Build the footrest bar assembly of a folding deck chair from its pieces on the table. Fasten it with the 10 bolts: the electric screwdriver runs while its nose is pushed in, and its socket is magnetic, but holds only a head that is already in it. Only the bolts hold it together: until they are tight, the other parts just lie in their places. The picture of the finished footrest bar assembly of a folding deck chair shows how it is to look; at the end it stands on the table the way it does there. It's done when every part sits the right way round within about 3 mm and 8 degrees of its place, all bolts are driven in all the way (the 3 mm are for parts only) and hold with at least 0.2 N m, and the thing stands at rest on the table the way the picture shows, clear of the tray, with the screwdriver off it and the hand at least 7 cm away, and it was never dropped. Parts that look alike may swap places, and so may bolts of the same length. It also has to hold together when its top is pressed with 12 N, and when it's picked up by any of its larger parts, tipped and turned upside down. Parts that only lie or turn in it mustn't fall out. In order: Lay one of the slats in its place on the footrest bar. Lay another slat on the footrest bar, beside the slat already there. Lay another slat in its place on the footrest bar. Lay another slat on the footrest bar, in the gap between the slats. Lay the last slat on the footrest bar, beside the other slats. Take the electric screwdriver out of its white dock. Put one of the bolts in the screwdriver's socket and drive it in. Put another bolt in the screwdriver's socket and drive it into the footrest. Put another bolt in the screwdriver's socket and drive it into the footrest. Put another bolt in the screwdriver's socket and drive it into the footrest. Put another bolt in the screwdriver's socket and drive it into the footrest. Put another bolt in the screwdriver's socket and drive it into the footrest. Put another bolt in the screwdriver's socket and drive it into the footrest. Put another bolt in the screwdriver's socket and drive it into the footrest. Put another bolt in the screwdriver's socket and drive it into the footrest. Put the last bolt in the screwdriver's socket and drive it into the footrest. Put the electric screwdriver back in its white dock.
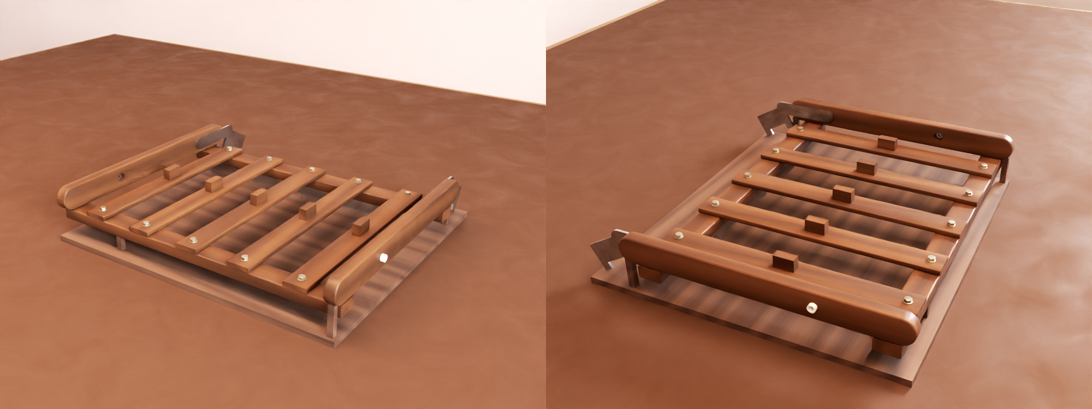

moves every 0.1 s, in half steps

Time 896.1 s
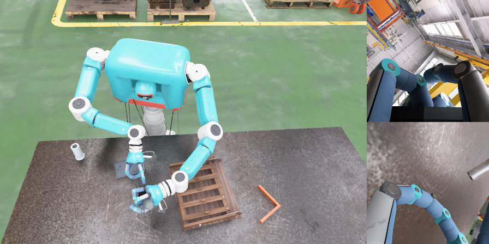C549 R455755380498568427419456462000t500497611i589500614m500504611r411500614e390710446 L460727337413501451548519414000t500503615i506500578m500489577r492500577e542725427

Rr498500499 Li498500440m502489439r486498440
Li497500442m502489439r487498439
Rr498500498 Li495500440m502489439r486498440
Li494500441m502489439r487498439
Li497500441m502489439r486498440
Li496500442m502489439r487498439
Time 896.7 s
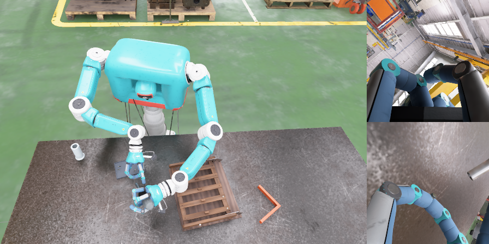C549 R455755380498568427419456462000t500497611i589500614m500504611r412500615e390710446 L460727337413501451548519414000t500503615i506500578m500489577r492500577e542725427

Li498500441m502488440r486498440
Li497500442m502489439r487498439
Li495500440m502489439r486498440
Li498500440m502489439r487498439
Li497500442m502489439r486498440
Li495500440m502489439r487498439
Li494500441m502489439r486498440
Li497500441m502489439r487498439
Li496500442m502489439r486498440
Li498500441m502489439r487498439
Li497500442m502489439r486498440
Li495500440m502489439r487498439
Li498500440m502489439r486498440
Li497500442m502489439r487498439
Li495500440m502489439r486498440
Li494500441m502489439r487498439
Li497500441m502489439r486498440
Li496500442m502489439r487498439
Li498500441m502489439r486498440
Li497500442m502489439r487498439
Li495500440m502489439r486498440
Li498500440m502489439r487498439
Li497500442m502489439r486498440
Li495500440m502489439r487498439
Li494500441m502489439r486498440
Li497500441m502489439r487498439
Li496500442m502489439r486498440
Li498500441m502489439r487498439
Li497500442m502489439r486498440
Li495500440m502489439r487498439
Li498500440m502489439r486498440
Li497500442m502489439r487498439
Li495500440m502489439r486498440
Li494500441m502489439r487498439
Li497500441m502489439r486498440
Li496500442m502489439r487498439
Li498500441m502489439r486498440
Li497500442m502489439r487498439
Li495500440m502489439r486498440
Li498500440m502489439r487498439
Li497500442m502489439r486498440
Li495500440m502489439r487498439
Li494500441m502489439r486498440
Li497500441m502489439r487498439
Li496500442m502489439r486498440
Li498500441m502489439r487498439
Li497500442m502489439r486498440
Li495500440m502489439r487498439
Li498500440m502489439r486498440
R502494499 Li497500442m502489439r487498439
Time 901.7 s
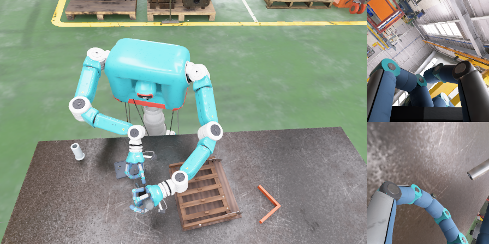C549 R455755380498568427419456462000t500497611i589500614m500504611r412500615e390710446 L460727337413501451548519414000t500503615i506500578m500489577r492500577e542725427

R503490490 Li495500440m502489439r486498440
R505486482 Li494500441m502489439r487498439
R505484479 Li497500441m502489439r486498440
R505482479498500501500 Li496500442m502489439r487498439
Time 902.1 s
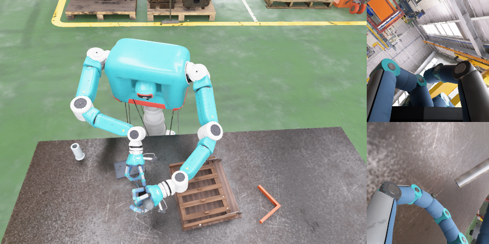C549 R456753376498568427419456462000t500497611i589500614m500504611r412500615e392709446 L460727337413501451548519414000t500503615i506500578m500489577r492500577e542725427

R505482482 Li498500441m502489439r486498440
R507484485 Li497500442m502489439r487498439
R506486488 Li495500440m502489439r486498440
R505488494 Li498500440m502489439r487498439
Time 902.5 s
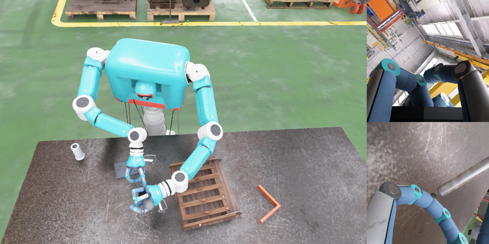C549 R458750372498568426419456462000t500497611i589500614m500504611r412500615e395708446 L460727337413501451548519414000t500503615i506500578m500489577r492500577e542725427

R505490497 Li497500442m502489439r486498440
R502492496 Li495500440m502488440r487498439
R500494497 Li494500441m502489439r486498440
Li497500441m502489439r487498439
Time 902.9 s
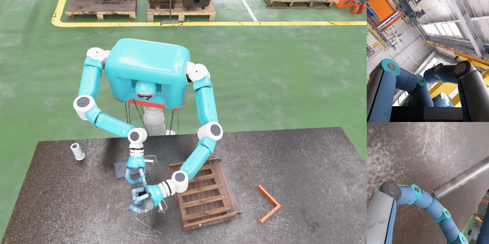C549 R458750371498568426419456462000t500497611i589500614m500504611r412500615e396707446 L460727337413501451548519414000t500503615i506500578m500489577r492500577e542725427

R499496498 Li496500442m502489439r486498440
R499496498500502500500 Li498500441m502489439r487498439
R500496500499504498500 Li497500442m502489439r486498440
R503494500499504496500 Li495500440m502489439r487498439
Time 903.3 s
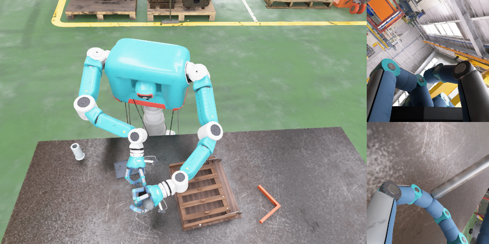C549 R458750371497567426418457463000t500497611i589500614m500504611r412500615e396707446 L460727337413501451548519414000t500503615i506500578m500489577r492500577e542725427

R504494502499504496500 Li498500440m502489439r486498440
R505494504500504497500 Li497500442m502489439r487498439
Li495500440m502489439r486498440
Li494500441m502489439r487498439
